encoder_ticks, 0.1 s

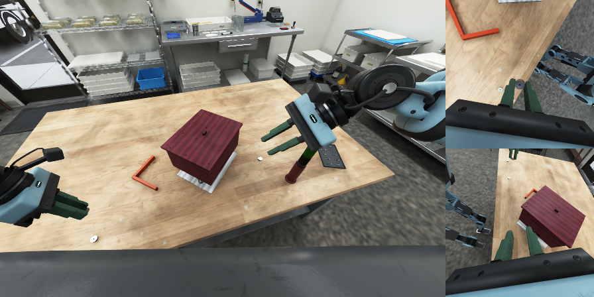R joints 120 60 -91 121 -59 54 -66, 415 -121 1072, -1 72 -69, 87 34 35, 27. L joints 123 97 -103 134 103 -79 -18, 299 355 964, -2 -32 -95, -80 -56 21, 19. Torso joints 440. Base. Camera 172 -1 1348, 64 -1 -77, -1 -100 0
3410,2732,1017,3430,1382,2658,1298,27,3447,3154,881,3578,3225,1151,1845,19,440,0,0,2048

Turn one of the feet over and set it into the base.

3339,2710,1034,3434,1435,2527,1350,27,3441,3107,899,3581,3288,1207,2044,0,440,0,0,2048
